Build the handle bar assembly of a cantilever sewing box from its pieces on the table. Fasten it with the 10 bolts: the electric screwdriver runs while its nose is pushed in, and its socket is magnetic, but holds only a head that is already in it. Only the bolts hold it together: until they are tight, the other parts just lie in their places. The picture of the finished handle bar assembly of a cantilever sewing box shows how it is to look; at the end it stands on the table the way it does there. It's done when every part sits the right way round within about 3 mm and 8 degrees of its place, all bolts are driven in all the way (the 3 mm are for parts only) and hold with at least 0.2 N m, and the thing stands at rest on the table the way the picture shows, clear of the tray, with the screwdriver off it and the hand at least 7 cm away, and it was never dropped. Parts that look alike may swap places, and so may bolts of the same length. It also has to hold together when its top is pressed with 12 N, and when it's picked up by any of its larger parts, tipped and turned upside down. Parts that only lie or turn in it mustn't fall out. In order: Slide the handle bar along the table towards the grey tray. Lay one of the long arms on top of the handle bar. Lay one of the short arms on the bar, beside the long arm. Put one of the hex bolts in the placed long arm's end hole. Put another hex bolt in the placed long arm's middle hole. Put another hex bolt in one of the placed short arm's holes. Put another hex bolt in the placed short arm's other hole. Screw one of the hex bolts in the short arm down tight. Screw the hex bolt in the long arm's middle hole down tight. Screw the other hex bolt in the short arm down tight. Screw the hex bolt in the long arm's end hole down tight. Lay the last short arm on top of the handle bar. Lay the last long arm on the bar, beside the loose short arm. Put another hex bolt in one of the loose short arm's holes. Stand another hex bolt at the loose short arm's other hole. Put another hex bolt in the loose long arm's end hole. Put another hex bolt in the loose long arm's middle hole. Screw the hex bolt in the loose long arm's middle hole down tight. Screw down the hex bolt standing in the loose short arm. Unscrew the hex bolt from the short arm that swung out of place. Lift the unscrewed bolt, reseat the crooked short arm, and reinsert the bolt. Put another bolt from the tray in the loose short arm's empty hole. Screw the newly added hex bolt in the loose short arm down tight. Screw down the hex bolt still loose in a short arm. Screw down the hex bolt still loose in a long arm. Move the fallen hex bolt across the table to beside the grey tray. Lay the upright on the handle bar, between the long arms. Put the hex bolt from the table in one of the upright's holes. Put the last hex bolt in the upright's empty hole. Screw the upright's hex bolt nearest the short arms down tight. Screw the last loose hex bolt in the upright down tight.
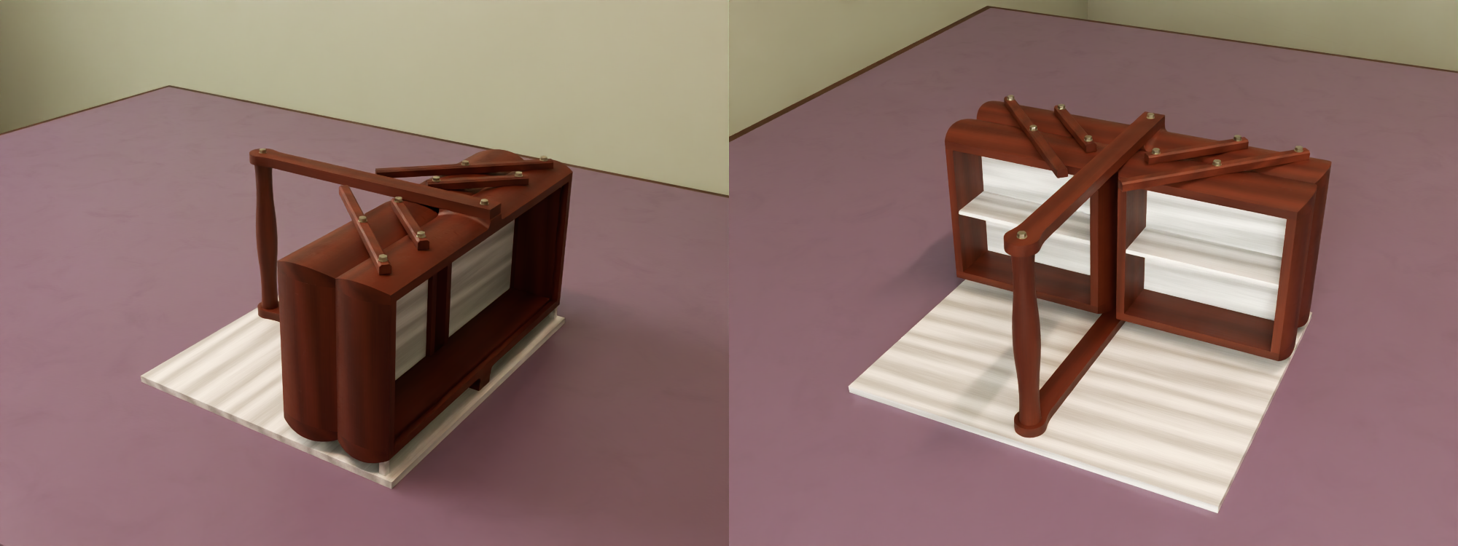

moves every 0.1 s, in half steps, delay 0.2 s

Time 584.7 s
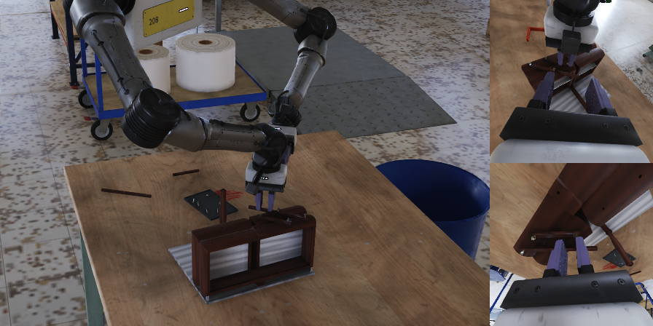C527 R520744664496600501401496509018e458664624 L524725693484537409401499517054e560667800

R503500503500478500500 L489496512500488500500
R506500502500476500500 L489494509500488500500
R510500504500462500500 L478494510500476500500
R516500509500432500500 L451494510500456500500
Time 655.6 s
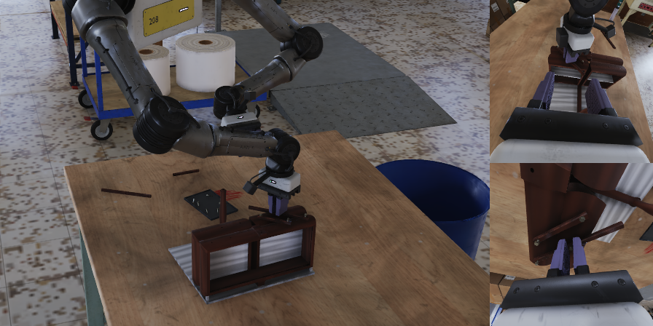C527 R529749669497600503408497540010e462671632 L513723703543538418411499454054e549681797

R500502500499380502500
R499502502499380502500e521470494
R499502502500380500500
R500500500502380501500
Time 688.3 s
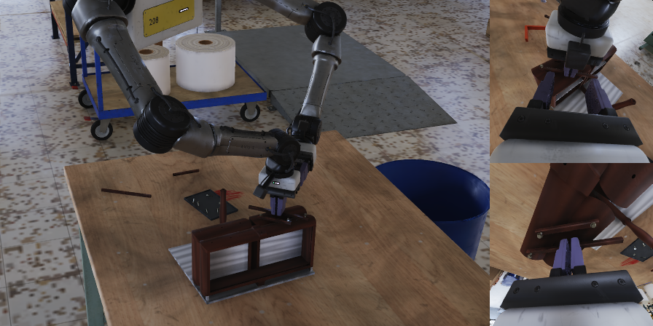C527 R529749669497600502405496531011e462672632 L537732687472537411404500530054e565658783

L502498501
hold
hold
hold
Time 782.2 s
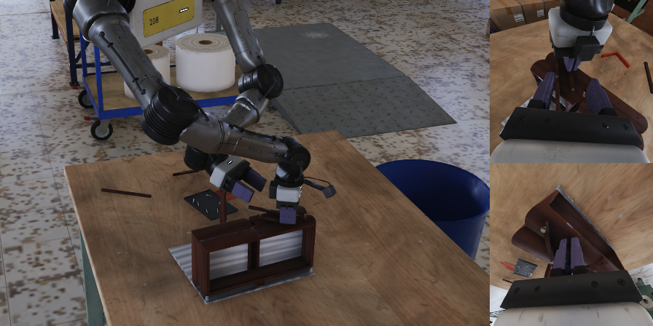C527 R534749654499600497474497403005e466666631 L515734667582537457454500411054e518697757

R489530504499530502500
hold
hold
R489530504500504503500
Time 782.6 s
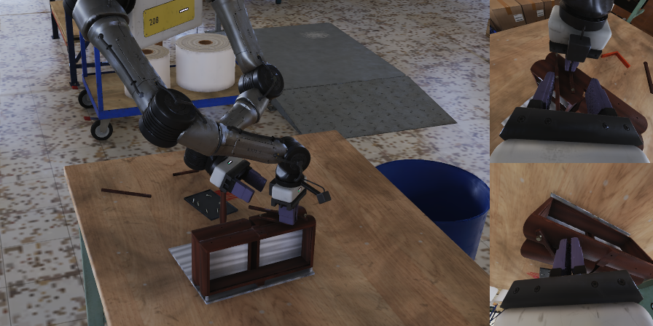C527 R534749655499600497454497411005e465668631 L515734667582537457454500411054e519697757

hold
hold
R489532504 L502502501
R488534505 L507506498
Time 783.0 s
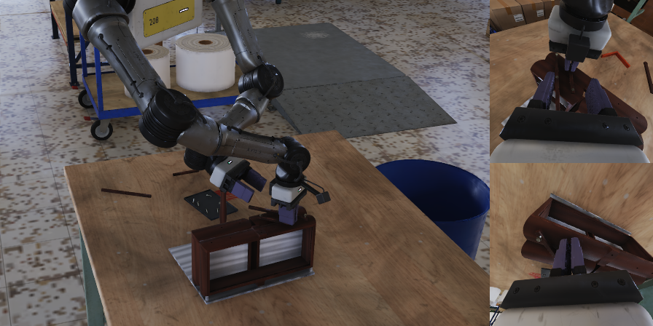C527 R534749655499600497453496412005e465668631 L515734667582537457454500411054e519697757

R486538504 L515510495
R485540505 L525512490
R483544504 L530516487
R482546505 L532516485
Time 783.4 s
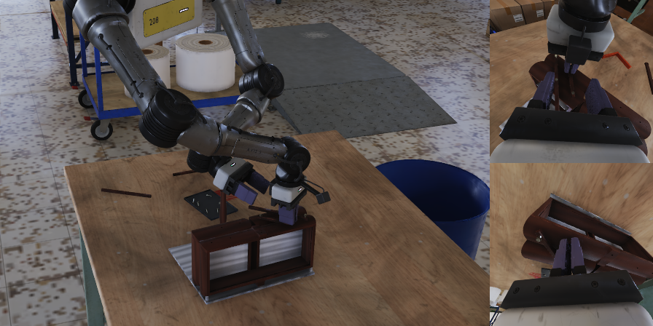C527 R534749655499600497453497412005e465668631 L520736664582537457454500411054e519696756

R482548505 L532516485
L530516487
L526516488
L519512493e506490487
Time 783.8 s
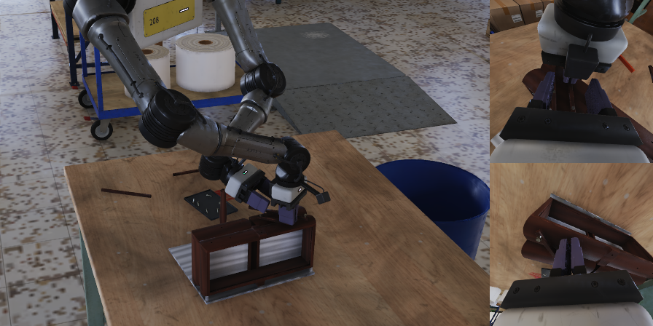C527 R534749655499600497453497412005e465668631 L527738660582537457454500411054e520695753

L511508496
L507506498
L503506500502500501460
L500506503502500501460
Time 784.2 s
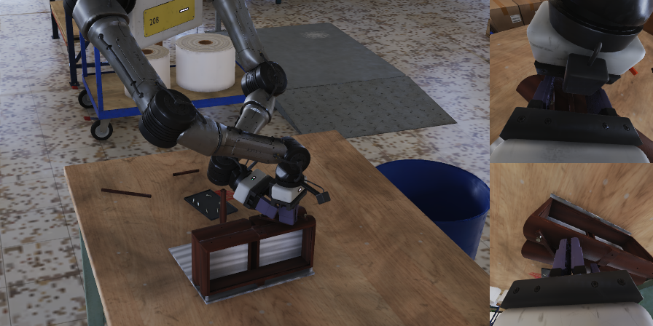C527 R534749655499600497453497412005e465668631 L531740658582537457454499411054e520693751

L499504504500500500460
hold
hold
L496502505502500501460
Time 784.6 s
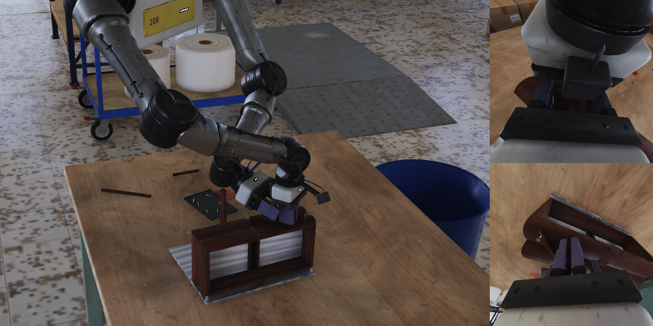C527 R534749655499600497453497412005e465668631 L532741658582537457454499411047e520693751

L498502506502500501462
hold
hold
hold
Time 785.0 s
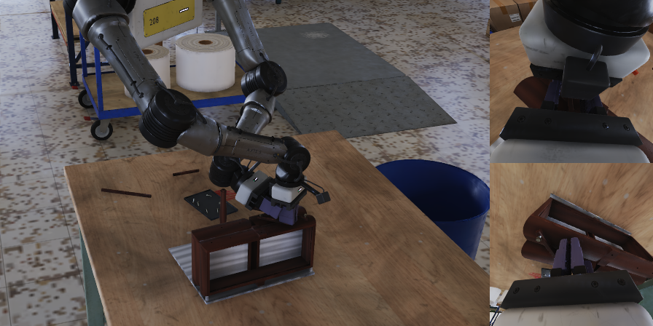C527 R534749655499600497453496412004e465668631 L532741658582537457454500411032e520693751

hold
hold
hold
hold
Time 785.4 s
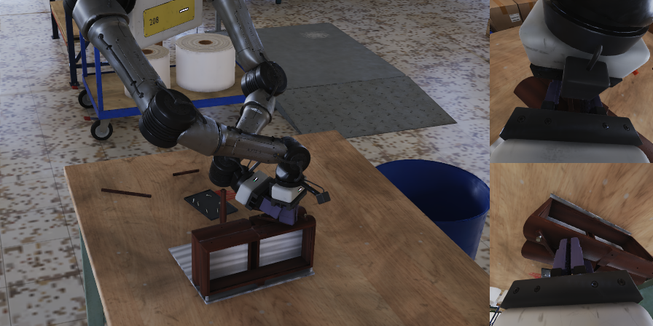C527 R534749655499600497453496412004e465668631 L532741658582537457454500411032e520693751

hold
hold
R481548507500512503500 L498502509500510500500
R481548507502528501500 L498504509500526500500
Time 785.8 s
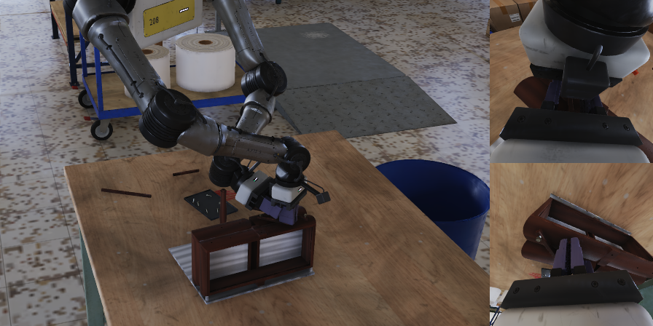C527 R534749655499600497452496412004e465668631 L532741658582537456453500412032e520693751

R481548507502538501500 L499504510500534500500
R481548507502540501500e494522513 L499504510500536500500
R481548507502540501500 L499504510500538500500
R481548507502540501500 L499502510500538500500
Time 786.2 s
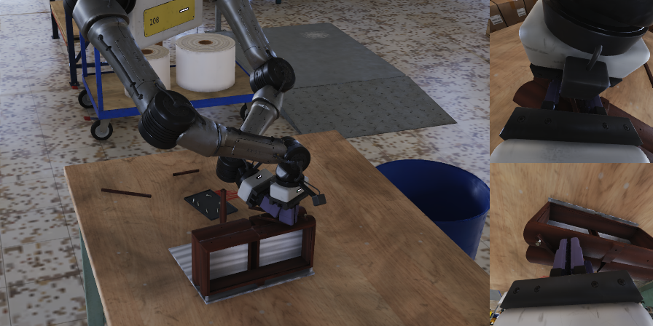C527 R534749655498600497432496427004e464669631 L532741659568537437433500426032e529691757

R481548507502540501500 L499502510500538500500
R481548507503538503500 L499502510499538502500
R481548507503538503500 L501502508499538502500
R481548507503538503500 L501502508500538500500
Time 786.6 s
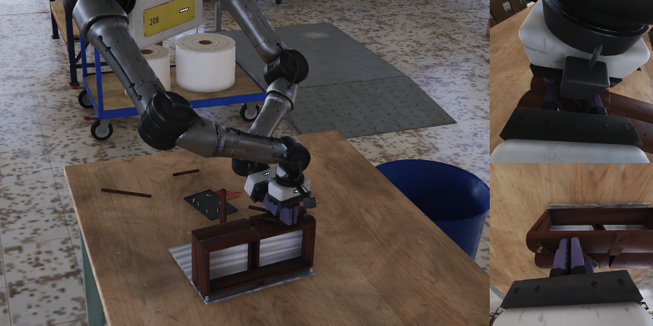C527 R534749656497600497414496449005e464670632 L533741659548537421415500448032e538687764

R481548507504538501500 L502502507500538500500
R481548507504538501500 L503502508499538502500
R481548507502538501500 L503502508499536502500
R481548507503538500500 L503502508499536502500
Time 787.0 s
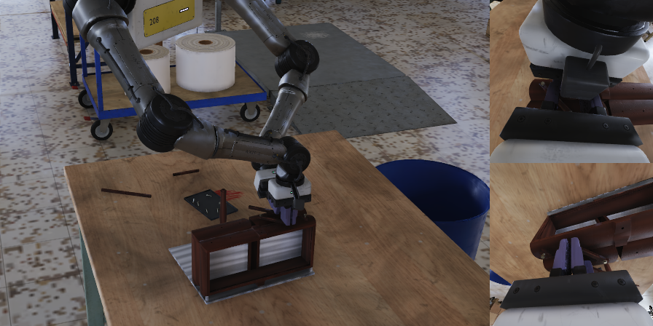C527 R534749656497600499403496475004e463672633 L534741660524537410404500474032e545682768

R481548507503538500500 L502500507499538502500
R481550507503538500500 L499498504499538502500
R481550507503534500500 L500502503502532501500e453558541
R481550507503530500500 L502502504502528501500e432572538
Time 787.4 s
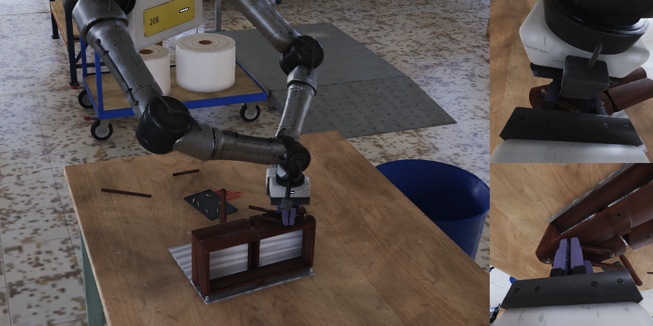C527 R534749656497600500400497503004e462673633 L536741660499537407400500501032e546682772

R481548507502528501500 L502502507499526502500
R481548507502532501500 L503502505499530502500
R481548507502534501500 L503502505499532502500
R481548507502524501500 L502502507499522502500
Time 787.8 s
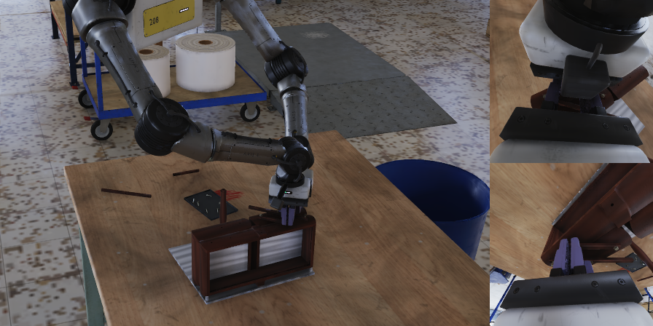C527 R534749657497600501402497521004e461675634 L536741660482538409402500520032e535693776

L502502507499510502500
R482548508502504501500
hold
hold
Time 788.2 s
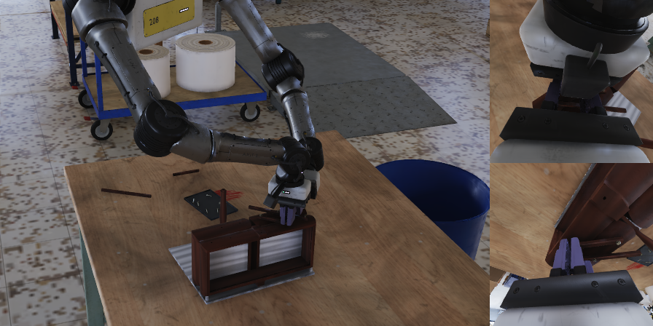C527 R534749657497600501405497531004e461675635 L537741660472538412405500530032e534693774

L499502507499500502522
hold
hold
hold
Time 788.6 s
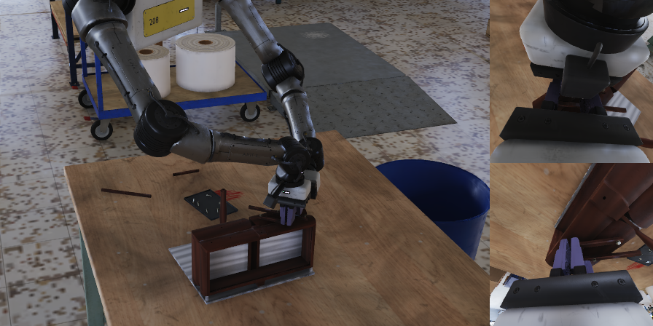C527 R534749657497600501405497531004e461675635 L537741660472537412405500530032e534693774

hold
hold
hold
hold
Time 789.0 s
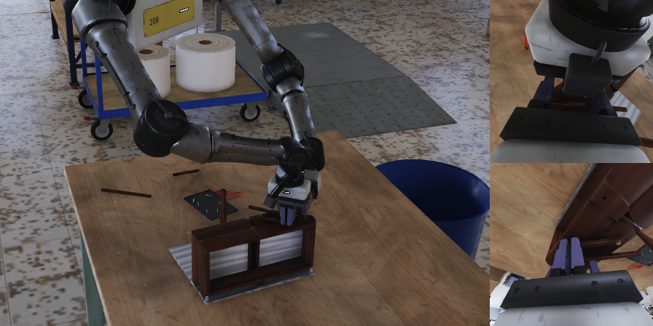C527 R534749657497600501405497531005e460676634 L537741660472537411405500530054e534693774

hold
hold
L498500509
R483542507 L501496517
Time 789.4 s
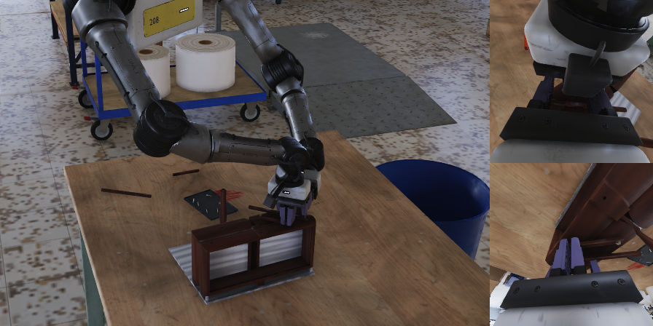C527 R534749657498600501405497531005e460676634 L537741660472537411405500530054e534693774

R486536507e502506507 L503492527
R489530506 L507486538
R492522506 L511482545
R495516506 L514480547
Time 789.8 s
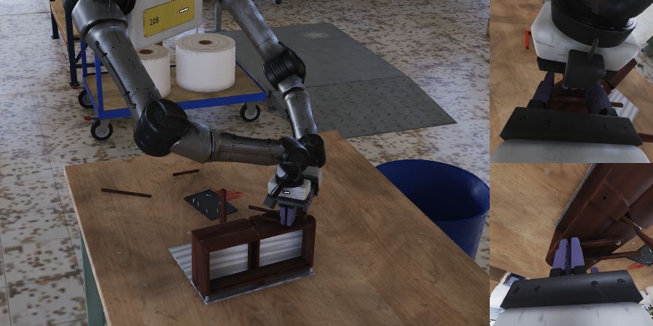C527 R534749657497600502405497531005e461675634 L539738665472537411405500530054e537693780

R496510505502502501515 L513480546
R499504504502502501507 L512482540
R500498503 L511486533
R502496504 L507490522
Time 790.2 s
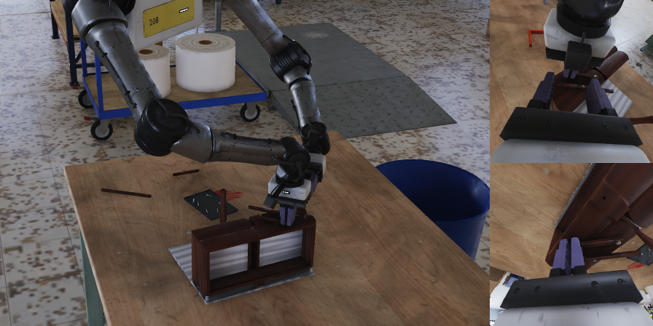C527 R534749657497600502405496532005e461675634 L542734674472537411405500530054e541690789

R500494503 L504494511
L500498503
R500500497
hold
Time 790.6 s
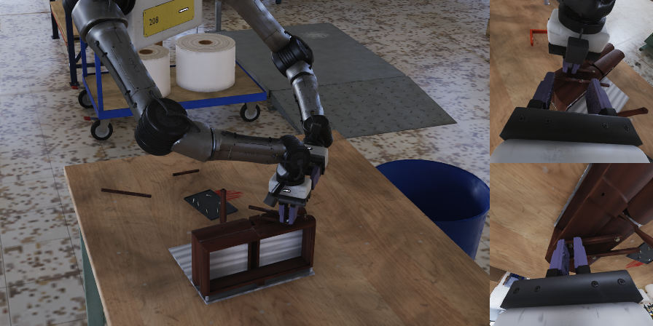C527 R535748657496600502405496532012e461674634 L543732677472537411405499530054e543689793

hold
hold
hold
hold
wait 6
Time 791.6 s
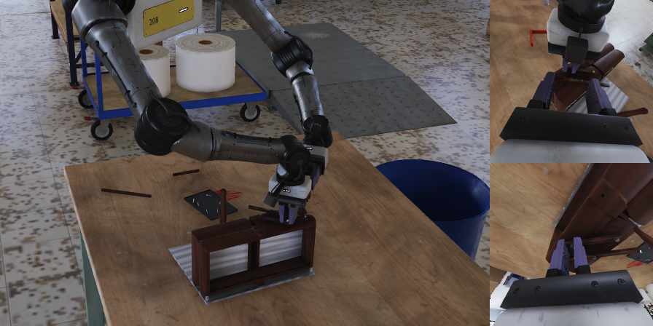C527 R535748657496600502405496532012e461674634 L543732677472537411405499530054e542689793

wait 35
R500494500 L499498504500496500500
R500484500 L492494512500490500500
R502480501500496500506 L488492519502484501500
R505486504500486500500 L486490522500482500500
R507494504500480500500 L483486517500484500500
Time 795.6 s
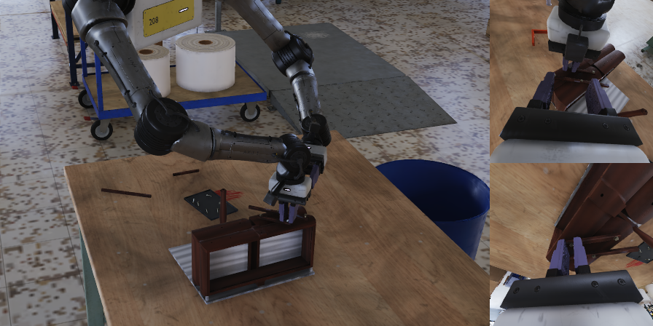C527 R535746657497600502405496532012e461673633 L542731679476537410403499525054e544687796

R509496505500478500500 L481486515500484500500
R510494504500476500500 L484484515499484502500e576408474
R510492504500474500500 L489486522499482502500e562414469
R515496508500456500500 L475488529500472500500
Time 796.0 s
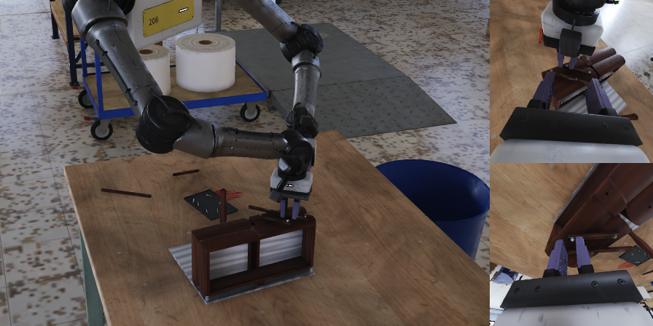C527 R536744658496600502402496517018e463672633 L538728682488537408401499513054e556673796

R522502511500432500500 L462482531501460498500e522462472
R528502514500420500500 L448484526503448500500
R528502514500420500500 L436484513503442500500
R522502511500430500500 L423490499500440500500
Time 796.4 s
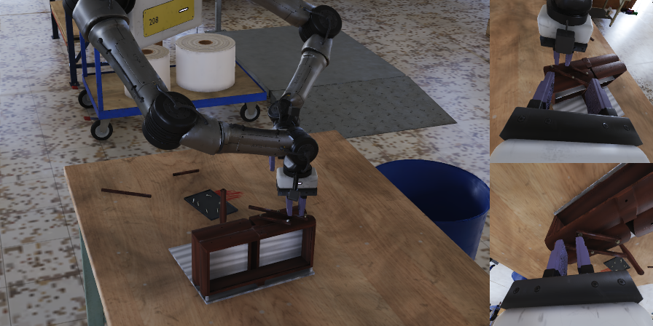C527 R541744660496600500405496470018e469669636 L530724689516537408402499482054e561665790

R517500507498444499500 L421492489500438500500e426592432
R512500505500460500500 L441496491500446500500
R506500502500476500500 L476498497500458500500
R506500502501488498500 L511500509500474500500
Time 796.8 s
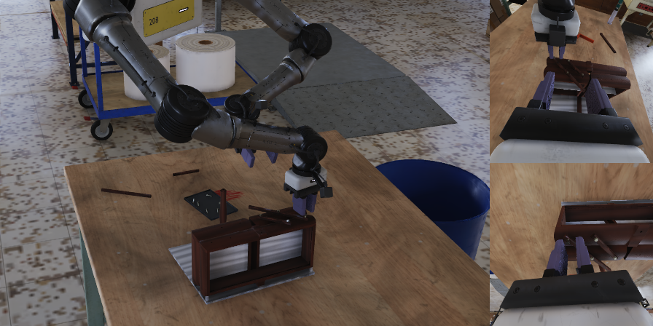C527 R544744660496600498426496433018e473667639 L515723688553538424418499443054e548681778

L532498515500488500500
L534498516500494500500
L523500510
L510502506
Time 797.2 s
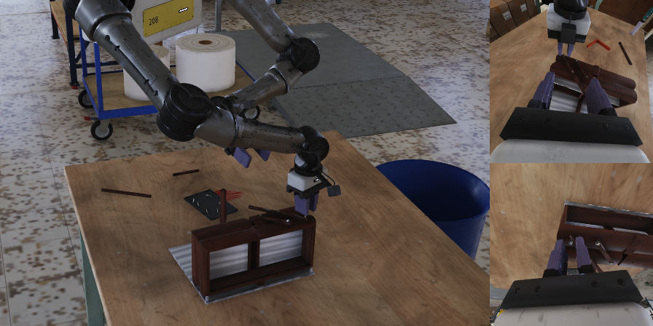C527 R545744661497600498430497429018e474667639 L518722691562538431426500433054e547683780

hold
hold
hold
hold
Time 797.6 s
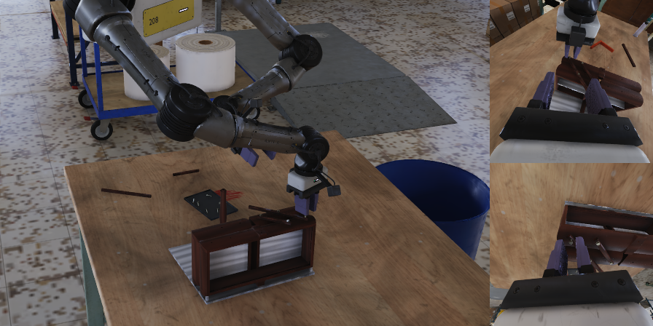C527 R545744661497600498430497429018e474667639 L520723692562538432426500432054e547683781

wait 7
R500500500500482500503
R500502503500448500500
R502506501500424500500
R500506500500414500500e510486498
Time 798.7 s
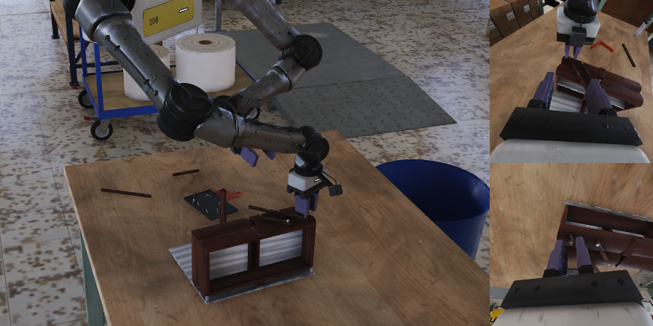C527 R545744661498600497450497413018e474667639 L520723692562538432426500432054e547683781

R500506500500414500495
R500506500500414500500
R499508502500430500491
R498510499500464500500
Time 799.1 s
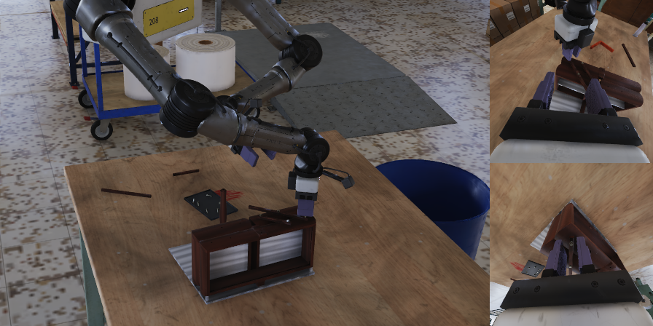C527 R546746660499600496504496400016e476665639 L520723692562538432426500432054e547683781

R498510499500490500500
R500508500
hold
R500502500
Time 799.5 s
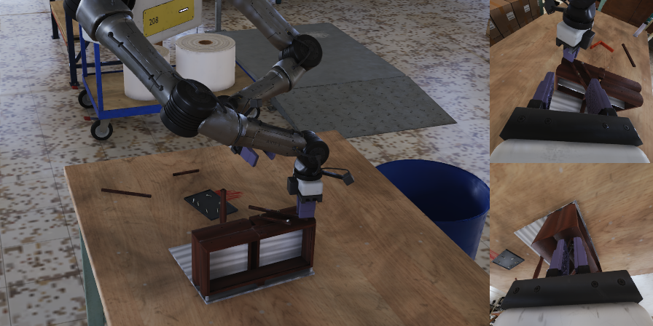C527 R546748660500600496521496402012e476665640 L520723692562538432426500432054e547683781

hold
hold
R500500500500500500488
hold
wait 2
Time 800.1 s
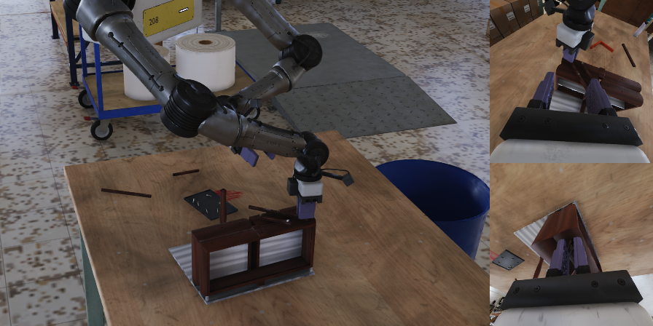C527 R546748660500600496520496402012e476665640 L520723692562538432426500432054e547683781

hold
hold
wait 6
R502500501500504500500
R502500501500540500500
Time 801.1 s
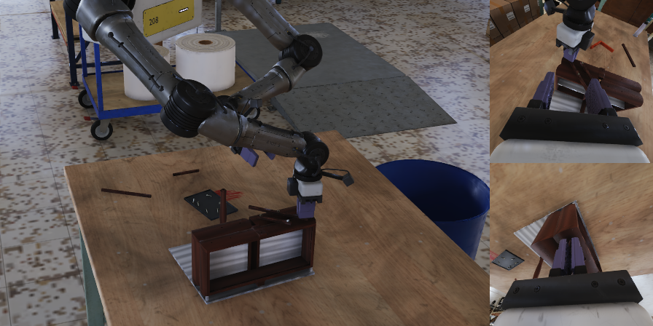C527 R546748660500600496520496402006e476665640 L520723692562538432426500432054e547683781

R500500503500586500500
R500500503500612500500e493510502
R500500500500620500500
R500500500500620500500
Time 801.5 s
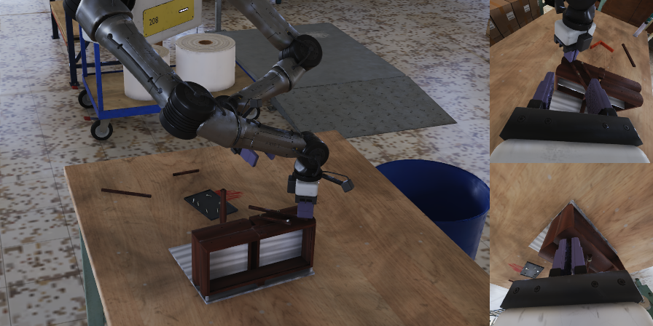C527 R545748660498600497468496405006e475667640 L520723692562538432426500432054e547683781

R500500500500620500500
R500500500500620500500
R500500500500618500500e493512505
R499500502500618500500
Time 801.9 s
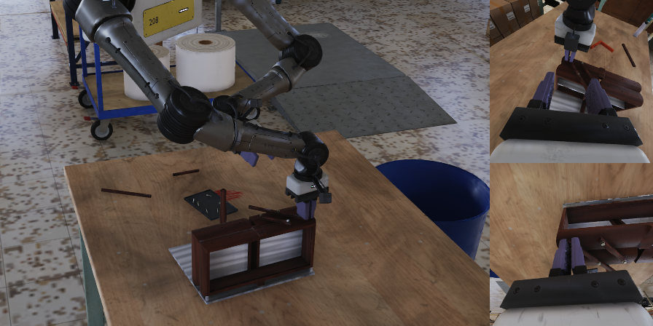C527 R545748662496600500403496478006e473671642 L520723692562538432426500432054e547683781

R499500502500620500500
R499500502502620501500 L500500500
R499500502502618501500
R497500500502620501500
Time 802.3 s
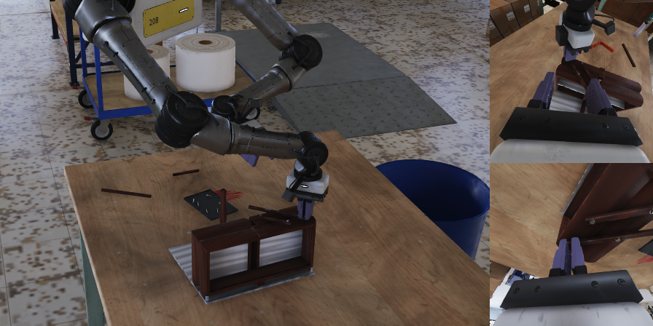C527 R546748663498600502415497553006e471675643 L521723692562538432426500432054e547683781

R497500500500620500500e491516511
R497500500500618500500
R497500500502618501500
R497500500502620501500
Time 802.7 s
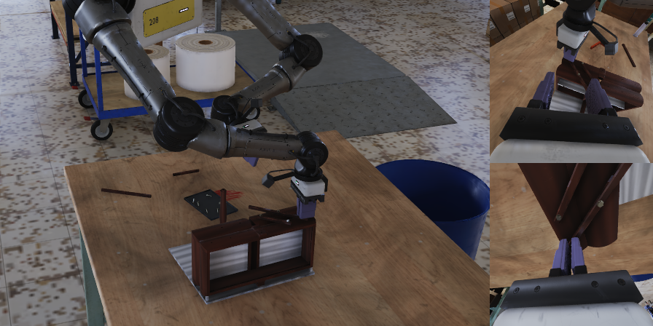C527 R548748663501600504500496600006e469679646 L521723692562538432426500432054e547683781

R497500500502620501500
R499500502500620500500e494516516
R499500502500618500500
R499500502502618501500
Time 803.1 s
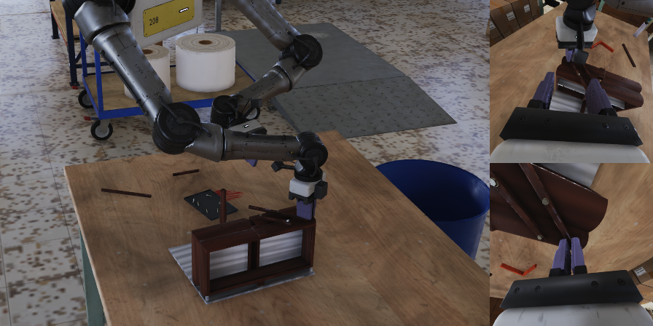C527 R549748661504600502578496562006e468683650 L521723692562538432426500432054e547683781

R499500502502620501500
R499500502500620500500
R499500502500618500500e496518526
R500500503500618500500
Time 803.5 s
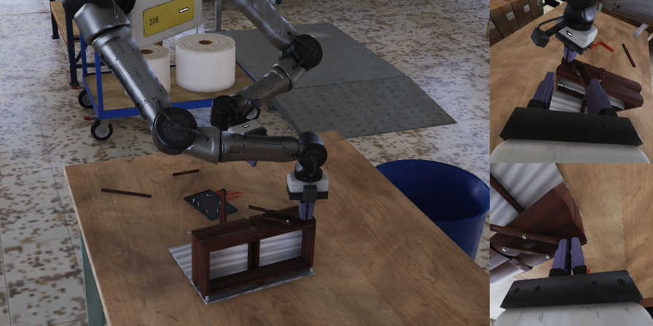C527 R549748660504600499599496489006e466688656 L521723692562538432426500432054e547683781

R500500503500612500514
R499500502500540500504
R502500501500446500500
R502500501500394500500e505480467
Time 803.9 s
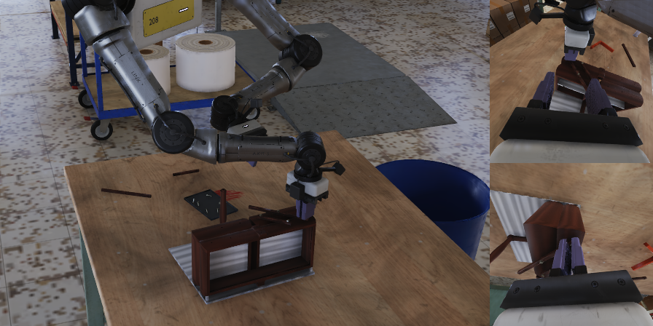C527 R548748659503600497576496436006e466691661 L521723692562538432426500432054e547683781

R502500501500382500500
R498500499500382500500
R497500500500382500500
R500500500500382500500
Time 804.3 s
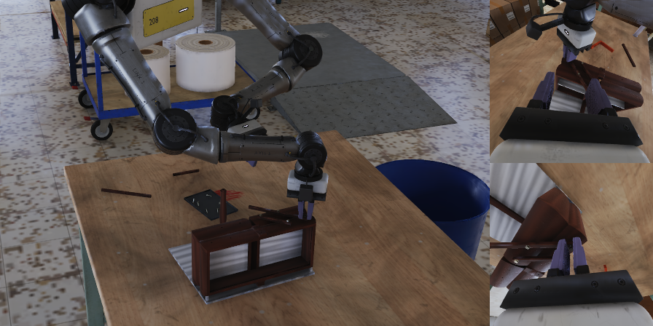C527 R549748661504600500600496506010e467687655 L521723692562538432426500432054e547683781

R500500500502382501500e510476474
R501500498500382500500
R500500497500382500500
R500500500500382500500
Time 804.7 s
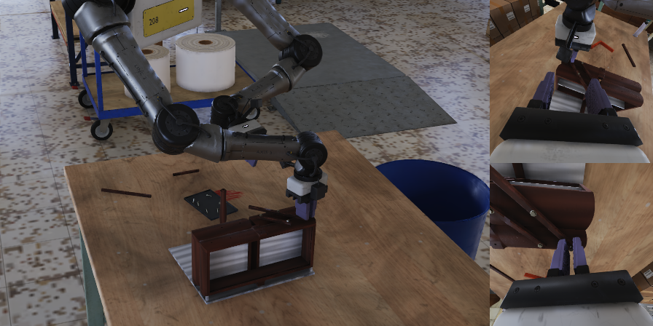C527 R549748662503600503558496581010e468682649 L521723692562538432426500432054e547683781

R500500500500382500500
R500500500500382500500
R500498500500384500500e512474484
R500500500500384500500
